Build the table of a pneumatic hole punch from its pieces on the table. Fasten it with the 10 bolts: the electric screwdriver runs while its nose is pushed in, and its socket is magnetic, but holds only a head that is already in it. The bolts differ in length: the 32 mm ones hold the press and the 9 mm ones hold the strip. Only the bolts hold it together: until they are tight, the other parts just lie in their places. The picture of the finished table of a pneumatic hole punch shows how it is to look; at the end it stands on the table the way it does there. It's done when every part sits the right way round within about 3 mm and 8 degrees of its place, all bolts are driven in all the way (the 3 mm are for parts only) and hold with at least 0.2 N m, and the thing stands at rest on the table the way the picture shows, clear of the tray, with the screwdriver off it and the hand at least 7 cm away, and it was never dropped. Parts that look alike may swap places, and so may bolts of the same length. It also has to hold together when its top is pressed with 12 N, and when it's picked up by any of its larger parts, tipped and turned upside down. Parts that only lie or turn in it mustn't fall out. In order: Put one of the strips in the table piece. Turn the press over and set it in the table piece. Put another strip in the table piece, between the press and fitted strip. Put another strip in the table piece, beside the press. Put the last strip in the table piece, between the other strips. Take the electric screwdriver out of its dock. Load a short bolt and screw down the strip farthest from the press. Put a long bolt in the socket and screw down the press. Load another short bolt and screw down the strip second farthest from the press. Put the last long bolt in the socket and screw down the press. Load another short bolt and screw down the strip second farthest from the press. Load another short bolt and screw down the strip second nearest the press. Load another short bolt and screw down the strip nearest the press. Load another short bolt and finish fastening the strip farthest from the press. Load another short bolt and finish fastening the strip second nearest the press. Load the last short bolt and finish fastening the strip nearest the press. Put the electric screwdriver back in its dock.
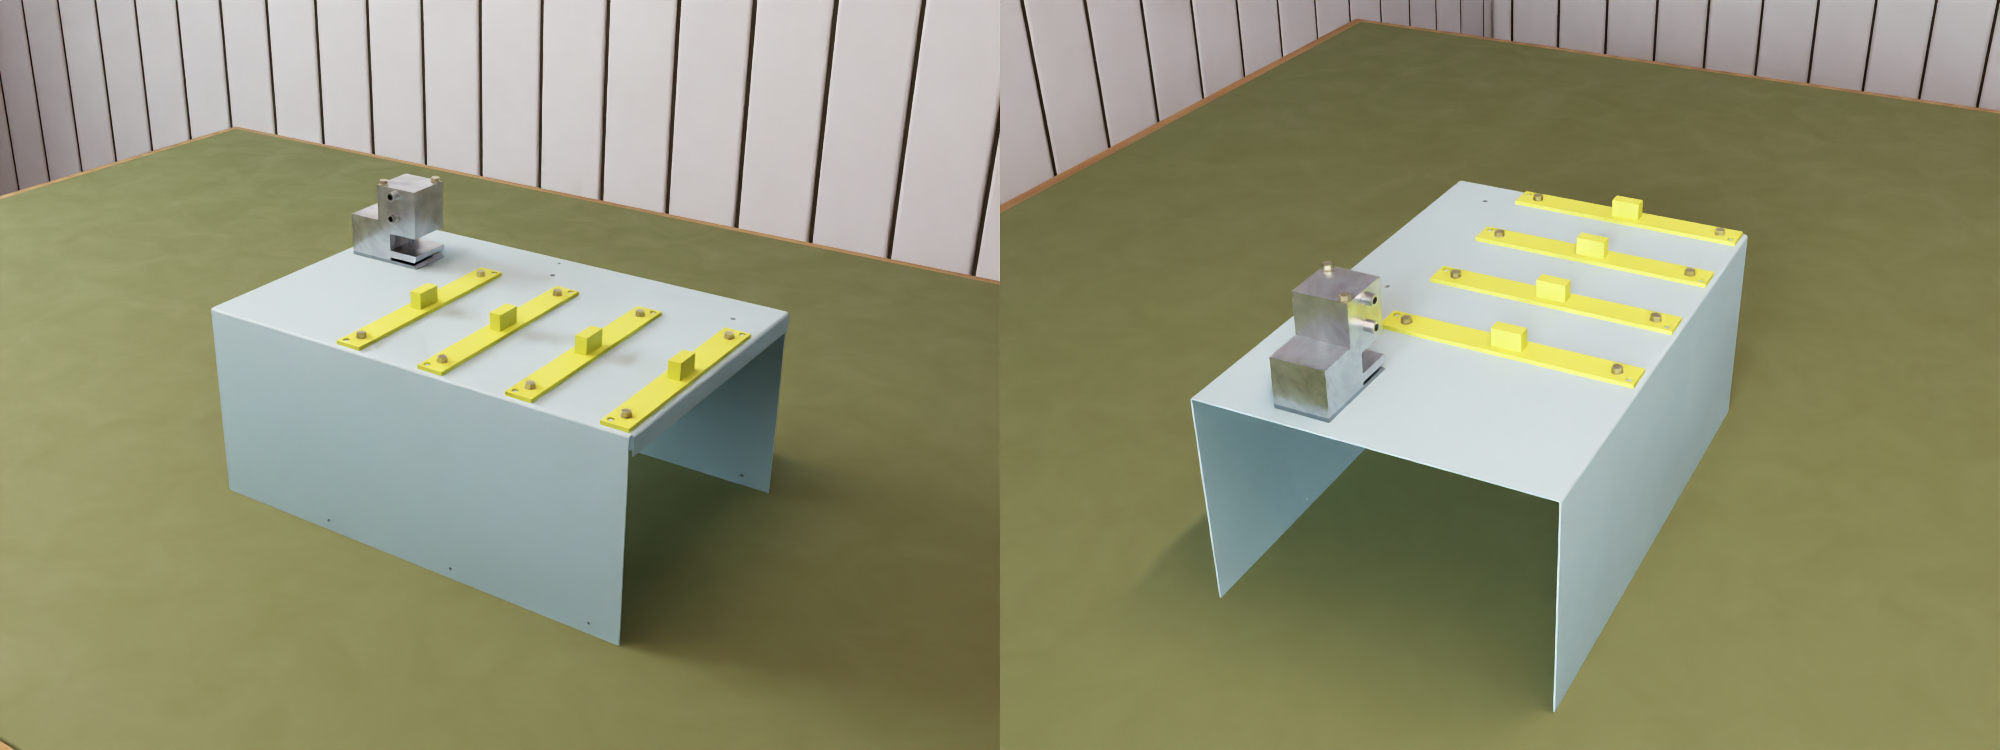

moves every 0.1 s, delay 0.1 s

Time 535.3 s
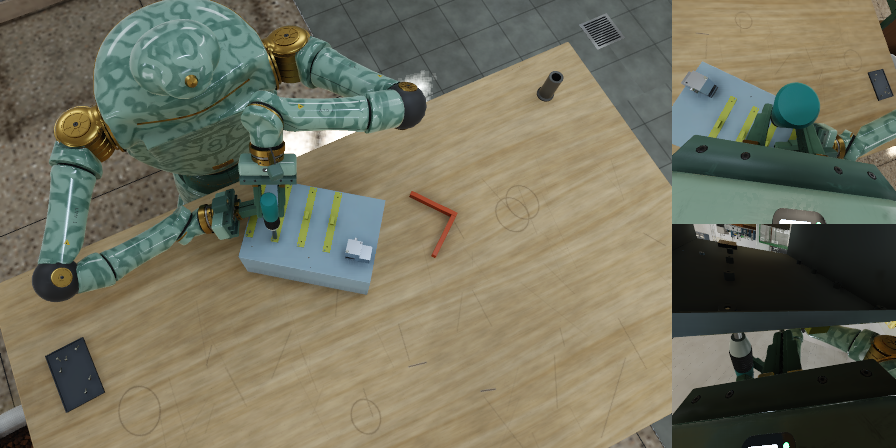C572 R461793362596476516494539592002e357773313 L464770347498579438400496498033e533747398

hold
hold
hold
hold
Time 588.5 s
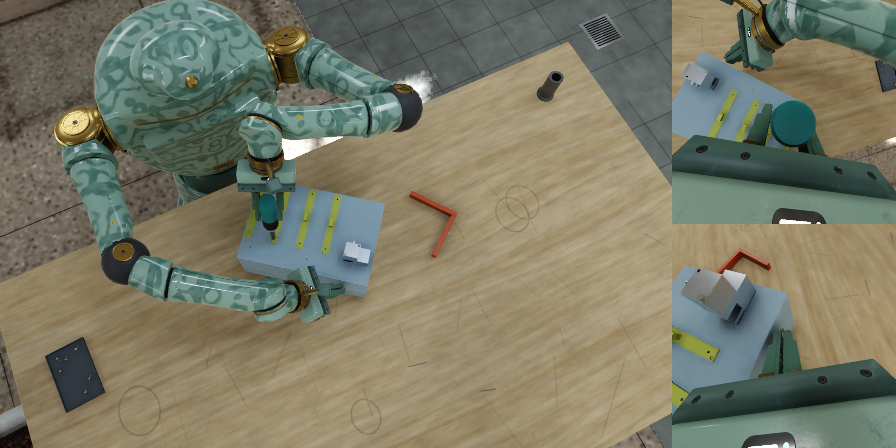C572 R501812316567570525534500406002e395762320 L464770345497586449400495498033e531746395

L500501501
L500500502
hold
L500501501
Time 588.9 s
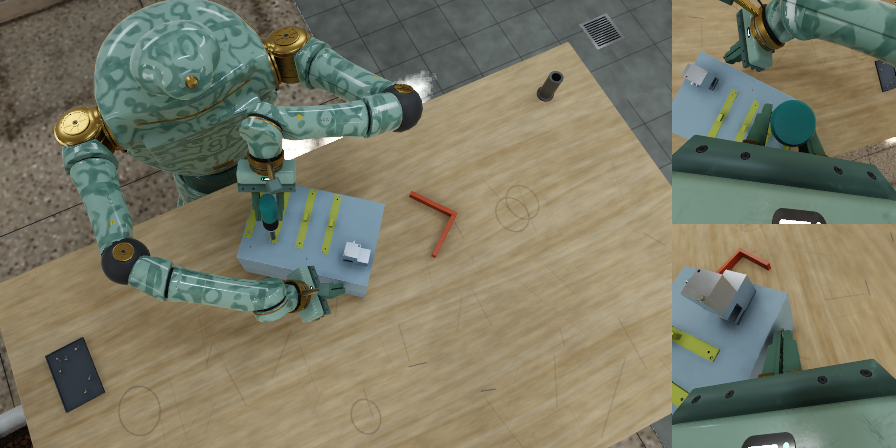C572 R501812316566570525534500406002e395762320 L464770345497586449400495498033e531745395

L500500501
hold
hold
hold
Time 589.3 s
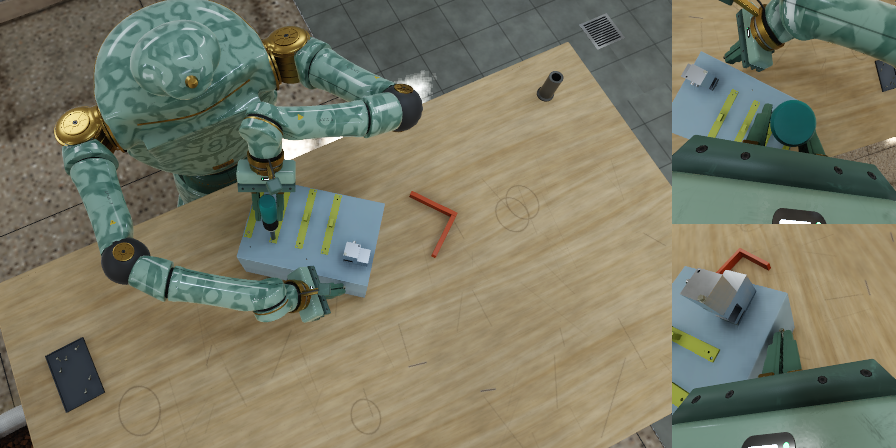C572 R501812316566570525534500406002e395762320 L464770345497586449400495498033e531745395

L500502502
L500501502
L500501501
L500500501
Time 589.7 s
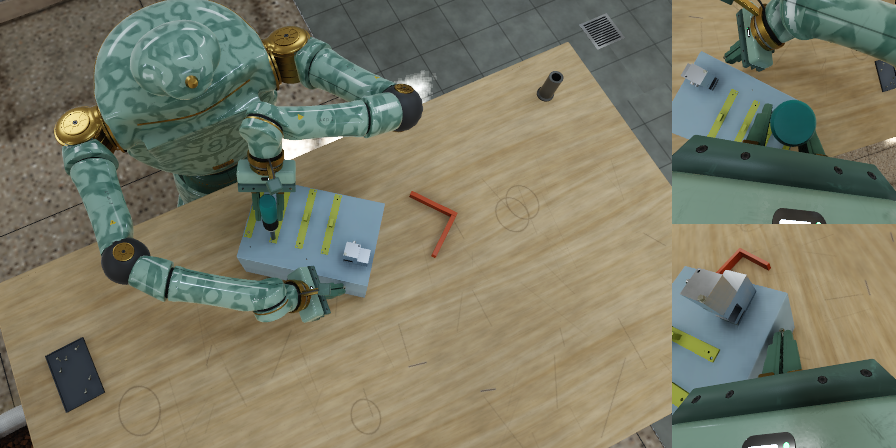C572 R501812316566570525534500406002e395762320 L464770345497586449400495498033e531746395

hold
hold
hold
hold
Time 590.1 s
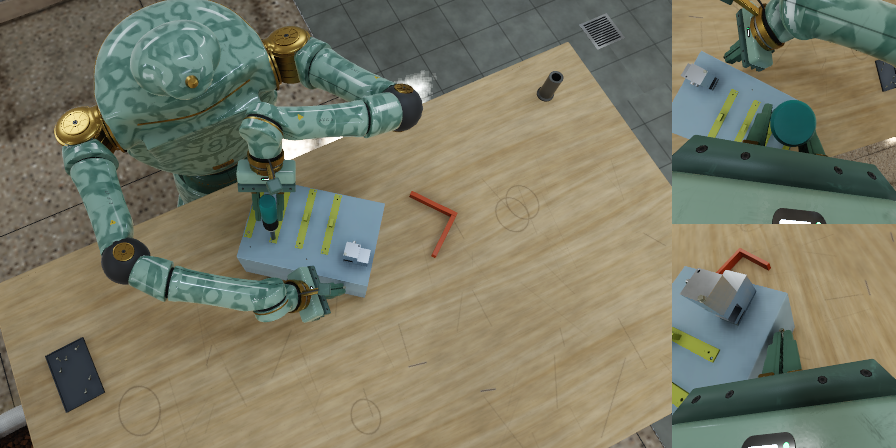C572 R501812316566571525534500406002e395762320 L464770345497586449400495498033e531745395

L501501501
L501500502
hold
hold
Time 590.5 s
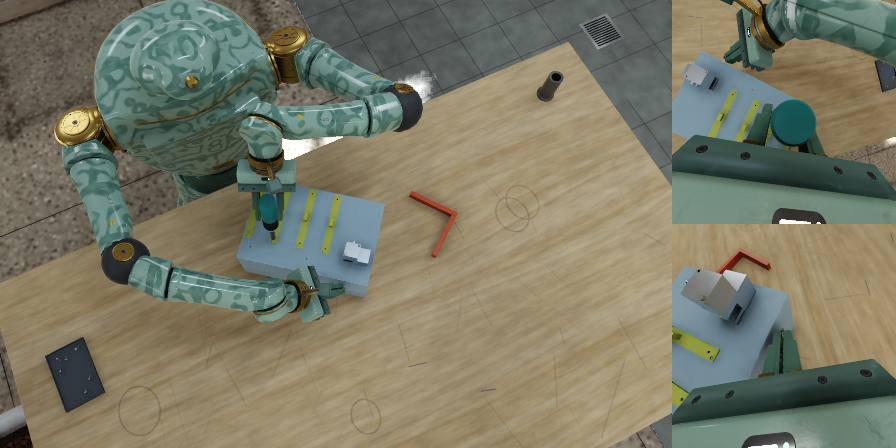C572 R501812316567570525534500406002e395762320 L464770345496586449400495498033e531745396

L500500501
hold
hold
hold
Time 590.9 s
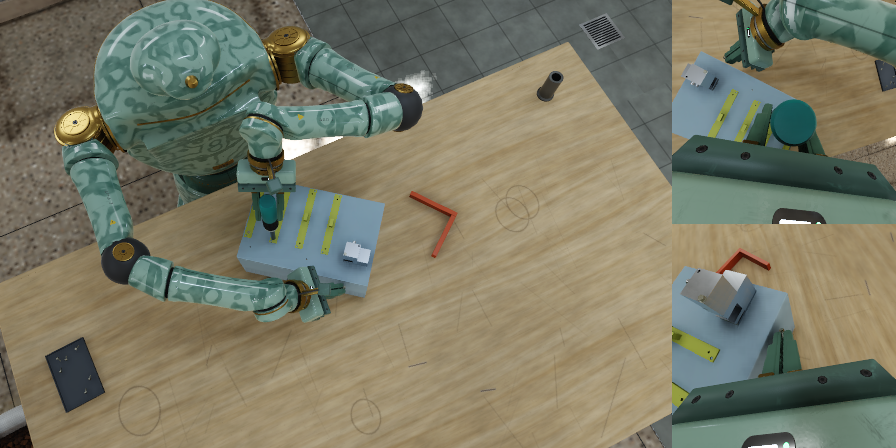C572 R501812316566571525534500406002e395762320 L464770345496586449400495498033e531745396

hold
hold
hold
L500501501
